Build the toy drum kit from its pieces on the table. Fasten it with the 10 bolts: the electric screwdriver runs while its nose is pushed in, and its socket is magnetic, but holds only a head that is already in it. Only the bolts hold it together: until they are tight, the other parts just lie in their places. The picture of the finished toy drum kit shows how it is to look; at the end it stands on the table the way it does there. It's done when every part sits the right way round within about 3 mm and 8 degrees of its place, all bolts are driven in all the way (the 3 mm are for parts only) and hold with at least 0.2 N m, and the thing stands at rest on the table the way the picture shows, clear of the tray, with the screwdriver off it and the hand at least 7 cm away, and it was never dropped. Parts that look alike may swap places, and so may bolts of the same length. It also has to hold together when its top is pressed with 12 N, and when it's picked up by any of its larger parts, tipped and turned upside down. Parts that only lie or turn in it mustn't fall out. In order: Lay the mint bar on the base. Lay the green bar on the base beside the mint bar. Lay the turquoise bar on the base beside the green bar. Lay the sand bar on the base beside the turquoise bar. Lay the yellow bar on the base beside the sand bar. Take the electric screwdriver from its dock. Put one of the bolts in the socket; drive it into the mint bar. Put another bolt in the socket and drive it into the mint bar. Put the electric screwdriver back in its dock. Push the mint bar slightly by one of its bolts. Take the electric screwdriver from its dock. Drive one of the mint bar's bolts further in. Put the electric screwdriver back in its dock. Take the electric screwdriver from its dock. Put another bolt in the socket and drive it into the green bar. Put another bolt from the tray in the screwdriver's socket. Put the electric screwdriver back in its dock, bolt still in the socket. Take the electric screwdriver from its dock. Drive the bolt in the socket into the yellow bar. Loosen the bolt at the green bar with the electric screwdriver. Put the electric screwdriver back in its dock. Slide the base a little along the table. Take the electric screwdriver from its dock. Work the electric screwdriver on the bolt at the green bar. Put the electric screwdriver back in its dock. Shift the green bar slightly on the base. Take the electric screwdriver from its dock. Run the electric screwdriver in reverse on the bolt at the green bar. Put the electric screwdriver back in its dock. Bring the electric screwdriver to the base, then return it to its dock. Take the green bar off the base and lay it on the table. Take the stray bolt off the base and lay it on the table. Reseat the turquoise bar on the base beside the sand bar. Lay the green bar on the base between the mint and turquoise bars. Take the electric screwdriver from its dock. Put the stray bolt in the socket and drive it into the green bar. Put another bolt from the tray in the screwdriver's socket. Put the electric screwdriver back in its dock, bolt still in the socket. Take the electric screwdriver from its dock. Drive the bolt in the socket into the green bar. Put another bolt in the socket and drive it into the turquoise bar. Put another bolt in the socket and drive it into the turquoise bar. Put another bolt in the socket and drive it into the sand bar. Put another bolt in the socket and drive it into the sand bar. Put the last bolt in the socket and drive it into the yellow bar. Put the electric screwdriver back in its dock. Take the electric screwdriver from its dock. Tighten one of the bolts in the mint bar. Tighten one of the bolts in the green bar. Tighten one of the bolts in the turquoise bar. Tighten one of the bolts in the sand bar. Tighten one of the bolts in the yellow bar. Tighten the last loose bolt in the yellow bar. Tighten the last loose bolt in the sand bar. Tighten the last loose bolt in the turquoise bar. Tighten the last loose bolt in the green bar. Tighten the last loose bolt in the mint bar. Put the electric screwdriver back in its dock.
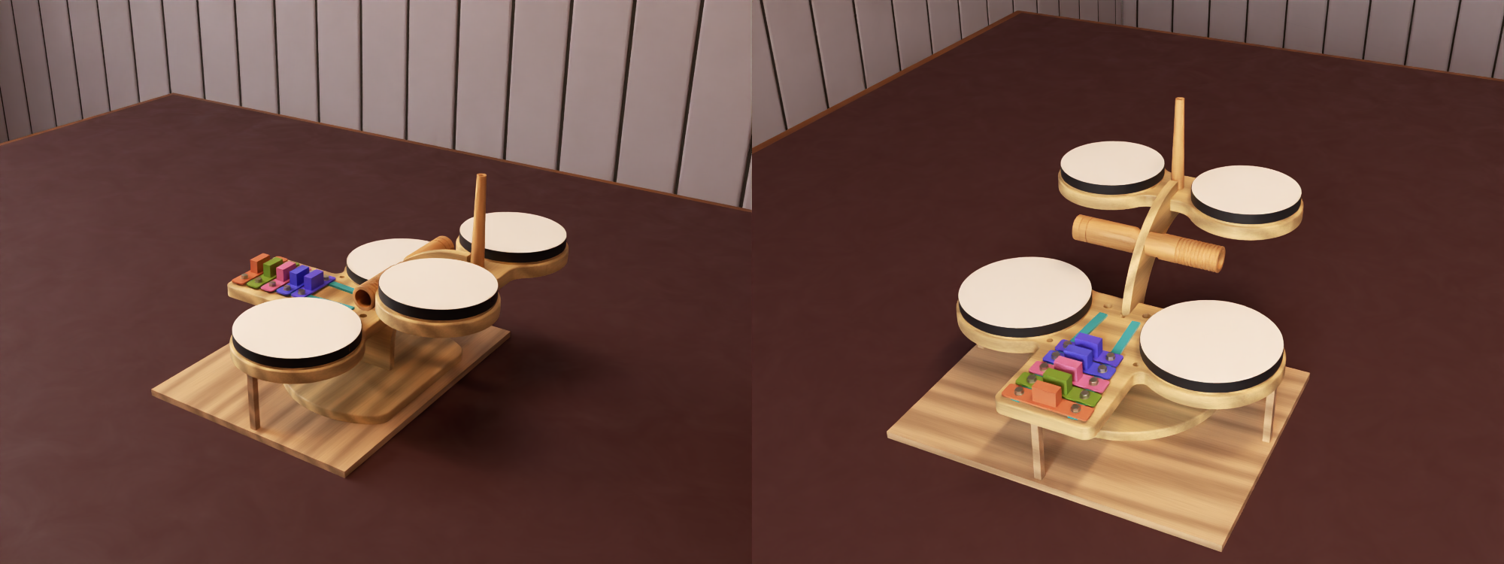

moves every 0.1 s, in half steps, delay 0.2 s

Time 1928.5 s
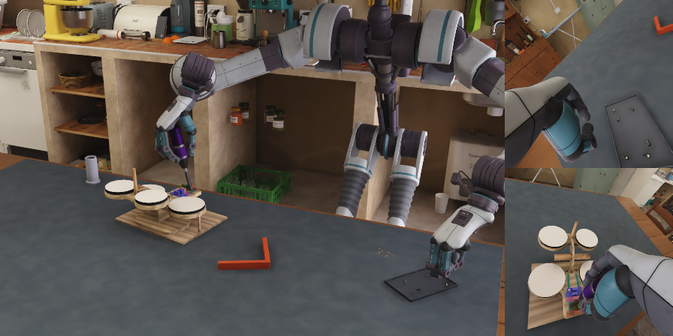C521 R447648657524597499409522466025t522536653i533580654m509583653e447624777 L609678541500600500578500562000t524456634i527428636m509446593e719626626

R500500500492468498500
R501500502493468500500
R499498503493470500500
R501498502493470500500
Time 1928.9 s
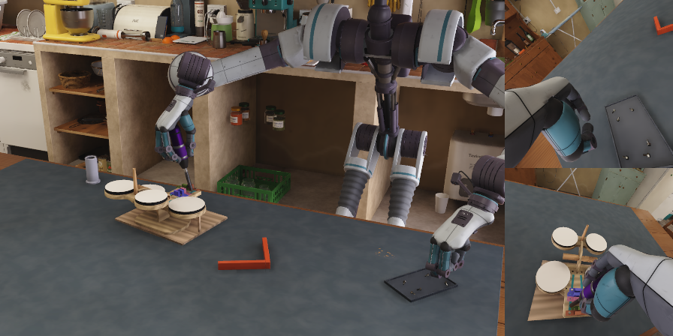C521 R447648657524597501420520443025t522536653i533580654m509583653e447621784 L609678541500600500578500562000t524456634i527428636m509446593e719626626

R498498501493470500500
R497498499493470500500
R497500499492470498500
R499500498492470498500
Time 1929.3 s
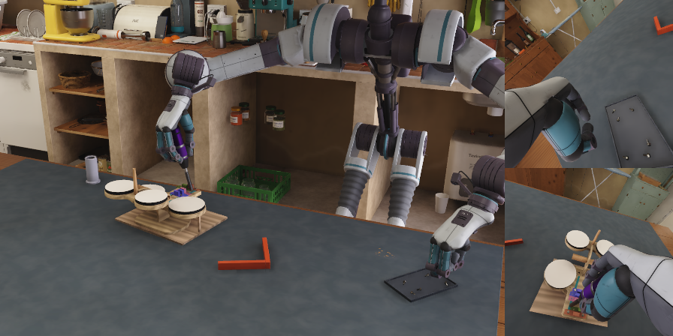C521 R447648657524597501433517428025t522536653i533580654m509583653e447618789 L609678541500600500578500562000t524456634i527428636m509446593e719626626

R500498500493470500500
R500500500493470500500
R501500502493470500500
R501500502493470500500
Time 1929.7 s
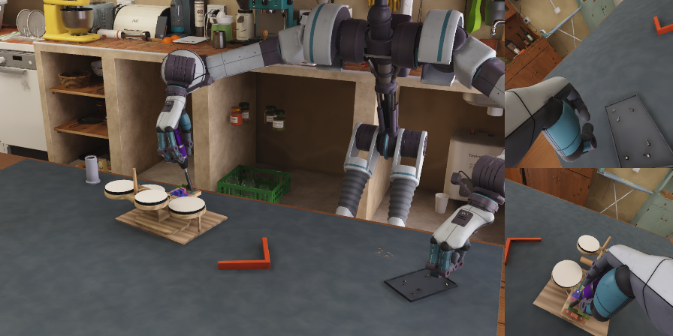C521 R447648657524597502451514414024t522536653i533580654m509583653e447616792 L609678541500600500578500562000t524456634i527428636m509446593e719626626

R501500502493470500500
R501500502493470500500
R498500501493470500500
R497500499493470500500
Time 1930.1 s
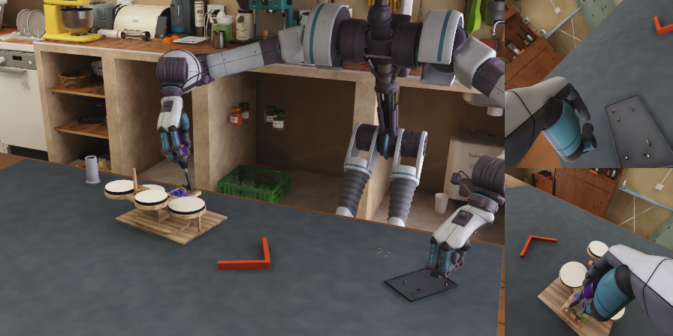C521 R448648658523597502471509405024t522536653i533580654m509583653e448616794 L609678541500600500578500562000t524456634i527428636m509446593e719626626

R499500498493468500500m500483493
R500496500493470500500
R500498500494470499500
R500498500494470499500
